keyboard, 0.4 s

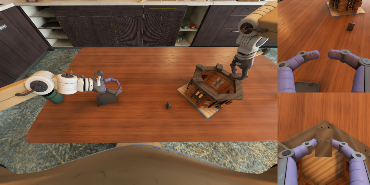R 562 381 384, 50 87 1, 2 0 -100, 21, tips 0 -19 144, 0 19 145. L -100 403 323, 79 50 36, 41 0 -91, 15, tips 0 16 130, 0 -15 131. Base. Head 0 55. Camera 584, 0 82 57, 100 0 0

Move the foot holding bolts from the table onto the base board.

R> d34 f7 k1 e1 j1 x15 L> x1
